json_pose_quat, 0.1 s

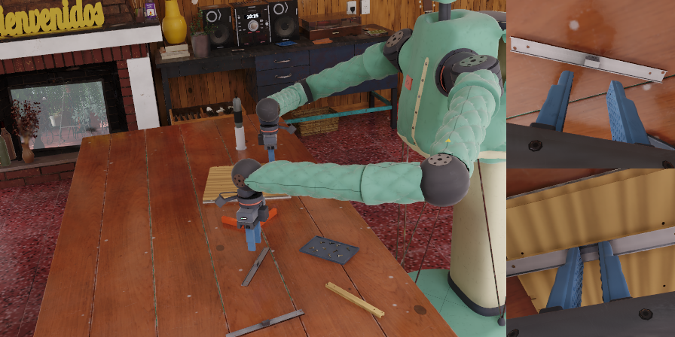R 615 -225 824, 0 0 -100, 21 98 0, 17. L 796 357 838, 0 0 -100, -51 -86 0, 34. Camera 1000 1741 1659, -14 -91 -39, -98 19 -8
{"right": {"position": [0.615, -0.225, 0.824], "rotation": [0.001, -0.107, -0.994, -0.002], "gripper": 0.017}, "left": {"position": [0.796, 0.357, 0.838], "rotation": [0.001, -0.965, 0.262, 0.002], "gripper": 0.034}}

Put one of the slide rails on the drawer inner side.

{"right": {"position": [0.614, -0.225, 0.816], "gripper": 0.010}, "left": {"position": [0.796, 0.356, 0.838]}}
